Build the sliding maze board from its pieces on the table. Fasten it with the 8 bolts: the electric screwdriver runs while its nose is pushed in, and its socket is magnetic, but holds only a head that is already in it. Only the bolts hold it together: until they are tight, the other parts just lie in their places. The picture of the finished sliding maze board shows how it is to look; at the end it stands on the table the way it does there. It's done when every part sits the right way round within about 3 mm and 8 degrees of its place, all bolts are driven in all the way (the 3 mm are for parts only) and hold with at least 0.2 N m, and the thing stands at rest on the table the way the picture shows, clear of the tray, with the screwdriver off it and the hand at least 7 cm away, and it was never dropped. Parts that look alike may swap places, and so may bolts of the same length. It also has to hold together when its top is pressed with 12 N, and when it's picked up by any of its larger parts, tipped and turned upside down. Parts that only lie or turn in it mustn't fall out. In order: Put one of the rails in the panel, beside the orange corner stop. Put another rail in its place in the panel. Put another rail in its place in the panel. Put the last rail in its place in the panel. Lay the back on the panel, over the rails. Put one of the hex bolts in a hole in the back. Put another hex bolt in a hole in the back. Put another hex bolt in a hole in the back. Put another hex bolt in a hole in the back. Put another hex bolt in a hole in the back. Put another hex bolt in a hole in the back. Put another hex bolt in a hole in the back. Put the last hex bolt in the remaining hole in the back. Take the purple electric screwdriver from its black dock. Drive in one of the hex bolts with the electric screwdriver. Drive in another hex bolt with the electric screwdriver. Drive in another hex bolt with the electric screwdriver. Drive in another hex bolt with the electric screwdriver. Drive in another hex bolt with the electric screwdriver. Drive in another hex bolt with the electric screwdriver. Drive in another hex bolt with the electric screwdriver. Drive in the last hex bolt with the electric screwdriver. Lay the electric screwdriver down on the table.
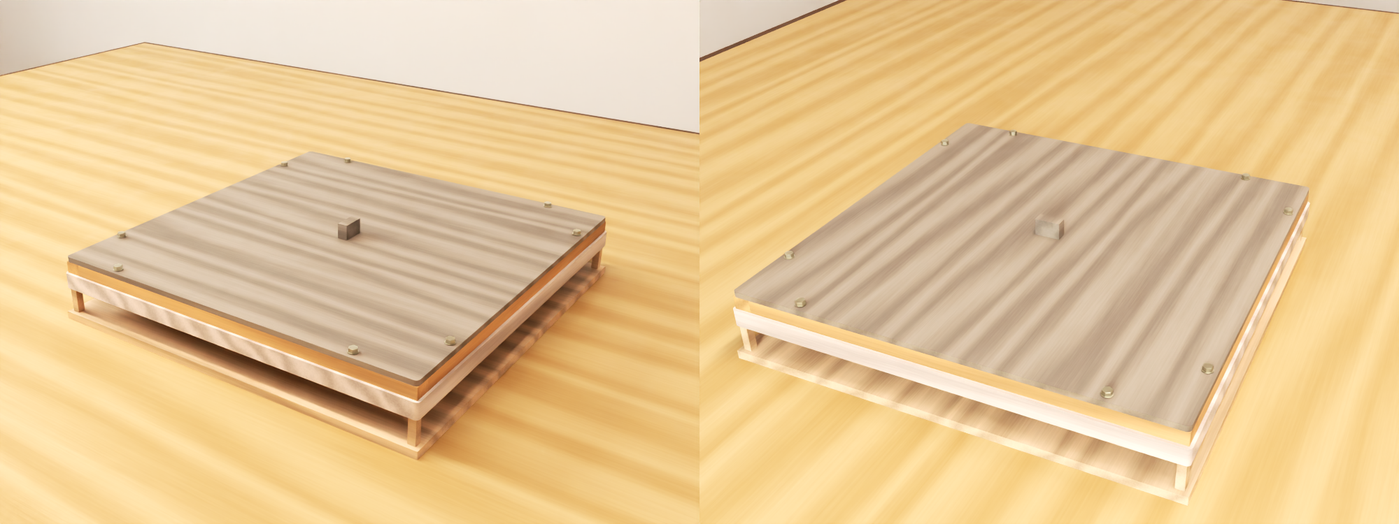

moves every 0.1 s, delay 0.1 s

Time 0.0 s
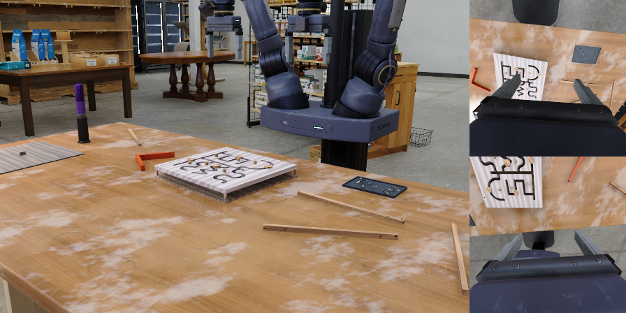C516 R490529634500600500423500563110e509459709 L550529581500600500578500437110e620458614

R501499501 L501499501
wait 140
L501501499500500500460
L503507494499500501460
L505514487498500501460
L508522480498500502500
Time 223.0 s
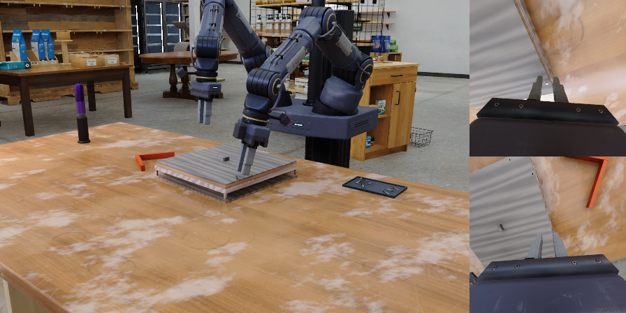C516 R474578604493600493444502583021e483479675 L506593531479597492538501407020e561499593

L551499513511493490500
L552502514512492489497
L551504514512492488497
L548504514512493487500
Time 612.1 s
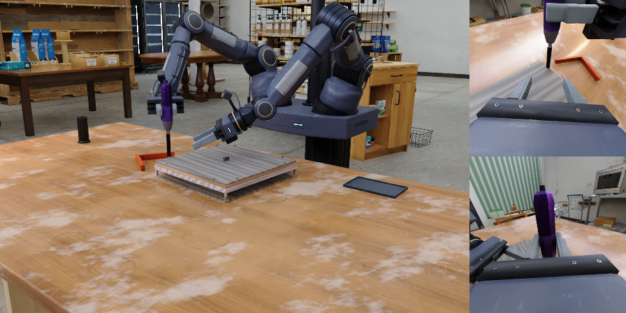C516 R450563575520502402402500480031e457503682 L468588580411545498497499600064e571501586

hold
hold
hold
R501502500
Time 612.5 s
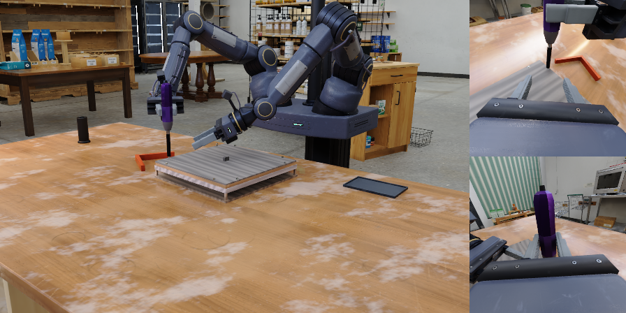C516 R450563575520503402402500480031e457503682 L468588580411545498497499600064e571501586

hold
R501502501
hold
hold
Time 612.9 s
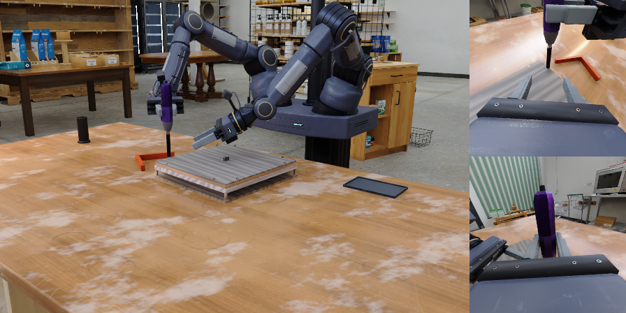C516 R450563575520503402402500480031e457504682 L468588580411545498497499600064e571501586

hold
R501502501
hold
hold
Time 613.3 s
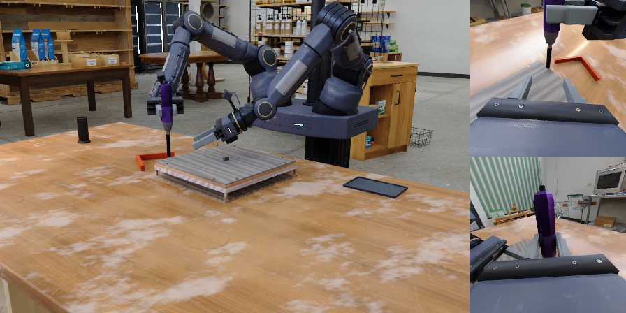C516 R450563575520502402402500480031e457504682 L468588580411545498497499600064e571501586

hold
R501502500
hold
hold
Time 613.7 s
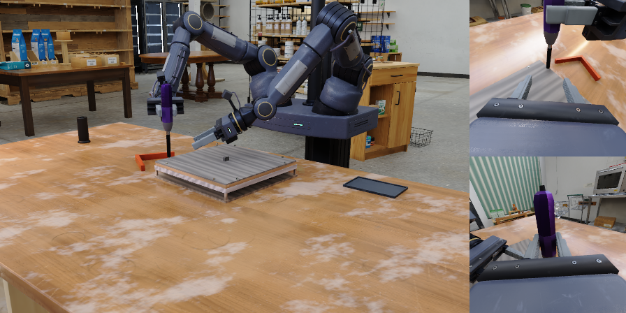C516 R450564575520503402402501480031e457504682 L468588580411545498497499600064e571501586

hold
R501502501
hold
hold
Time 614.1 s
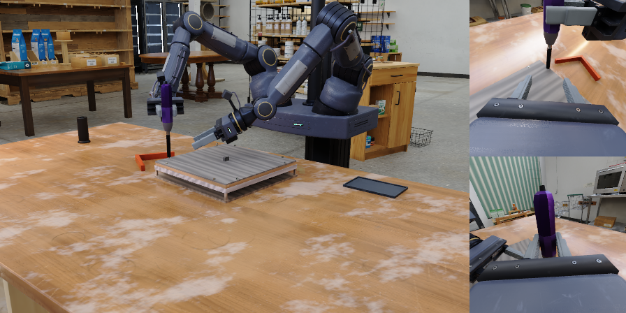C516 R450564575520502402402501480031e457504682 L468588580411545498497499600064e571501586

R501502501
hold
hold
R501502500
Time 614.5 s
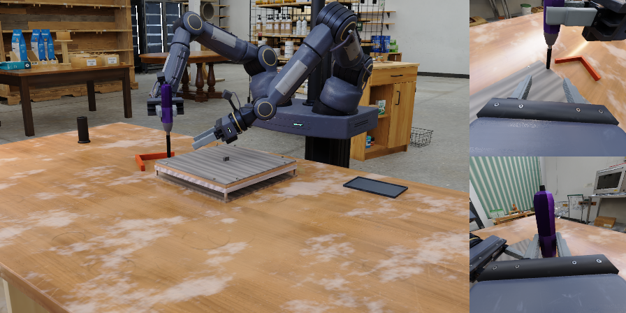C516 R450564575520502402402500480031e457504682 L468588580411545498497499600064e571501586

hold
R501502501
R501502501
hold
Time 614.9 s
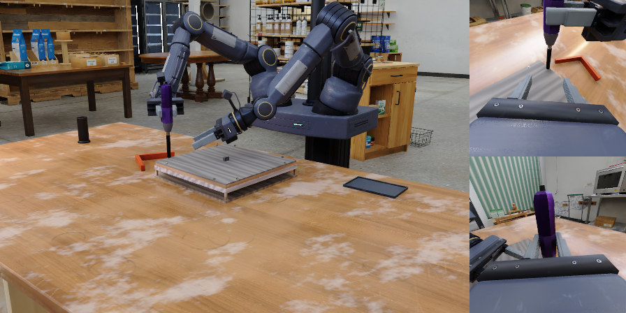C516 R450564575520502402402500480031e457504682 L468588580411545498497499600064e571501586

R501502500
hold
R501502500
R502502500
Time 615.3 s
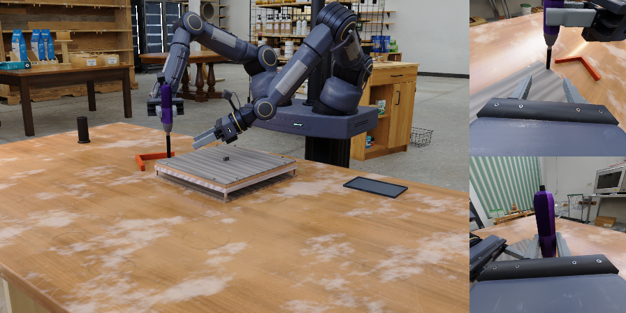C516 R450564575520503402402501480031e457504682 L468588580411545498497499600064e571501586

hold
R501502500
hold
R501502500
